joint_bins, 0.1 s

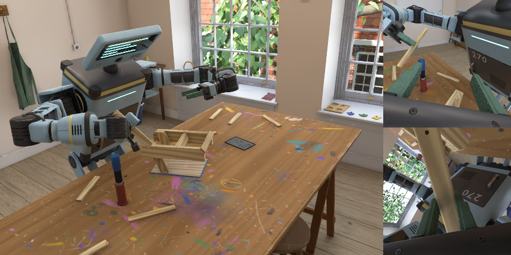R joints 130 55 -101 96 -16 86 46, 410 -176 344, -56 73 -39, -40 -65 -64, 27. L joints 115 45 -82 85 -9 86 -92, 453 125 396, -57 -81 -13, -79 59 -16, 80. Torso joints 411. Base. Camera 1383 -965 868, -59 70 -40, 78 62 -6

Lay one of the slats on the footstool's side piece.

125 120 130 126 137 117 134 0 127 130 123 131 138 122 132 176 129 128 128 128
